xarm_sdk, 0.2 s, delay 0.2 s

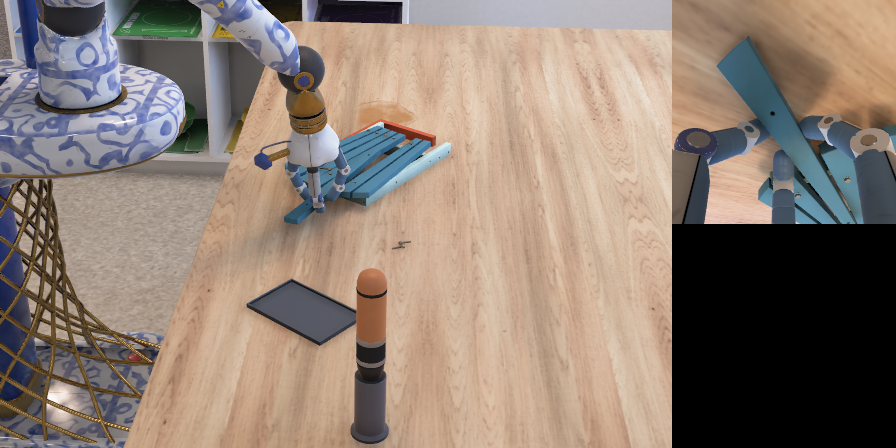R 489 -121 30, 10 18 -98, -3 98 18, 26, tips 0 -20 146, 20 12 147, -17 9 146. Base. Camera 632 -1795 903, -6 87 -48, 100 7 0
arm.set_servo_cartesian([489.4, -120.7, 30.1, 169.8, 5.9, -179.4])
arm.set_gripper_position(155)
arm.move_thumb(0.0, -20.2, 146.1)
arm.move_index(20.1, 11.8, 146.8)
arm.move_middle(-17.0, 9.2, 146.0)
base.move(0.0, 0.0, 0.0)

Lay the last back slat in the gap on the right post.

arm.set_servo_cartesian([488.7, -122.7, 26.4, 165.2, 5.8, -181.4])
arm.set_gripper_position(66)
arm.move_thumb(0.0, -18.9, 145.8)
arm.move_index(13.0, 7.1, 143.8)
arm.move_middle(-13.5, 10.9, 144.6)
base.move(-0.2, 0.2, 0.0)
